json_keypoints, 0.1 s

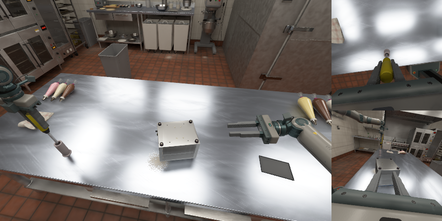R 598 -224 222, 0 97 -24, 100 0 0, 40. L 468 642 249, 0 0 -100, 0 -100 0, 32. Camera 136 14 747, 71 11 -69, 15 -99 0
{"right": {"points": [597.9, -340.0, 251.4, 568.1, -223.5, 222.5, 628.3, -223.7, 222.2]}, "left": {"points": [467.3, 641.6, 369.1, 467.8, 615.6, 249.1, 467.7, 667.7, 249.1]}}

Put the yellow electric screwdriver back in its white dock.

{"right": {"points": [597.7, -340.1, 251.5, 567.9, -223.6, 222.6, 628.1, -223.8, 222.3]}, "left": {"points": [466.5, 640.3, 343.1, 467.1, 619.0, 223.1, 467.0, 661.5, 223.1]}}
